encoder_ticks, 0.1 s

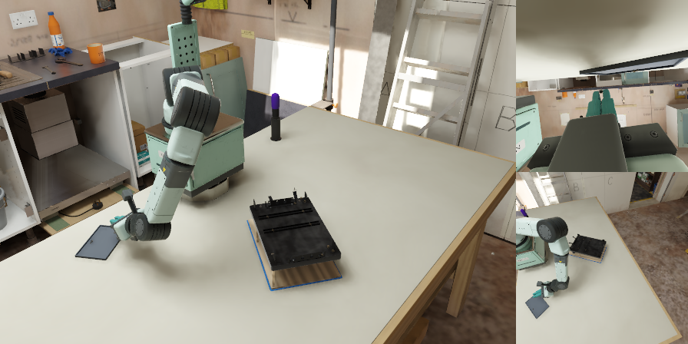R joints 32 76 -26 108 -24 52 -30, 22 -354 55, -92 4 -39, 0 -100 -10, 6. Camera 1074 -875 838, -59 64 -50, 75 66 -3
2416,2914,1747,3274,1770,2642,1706,6

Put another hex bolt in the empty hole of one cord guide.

2419,2801,1814,3332,1748,2647,1586,0
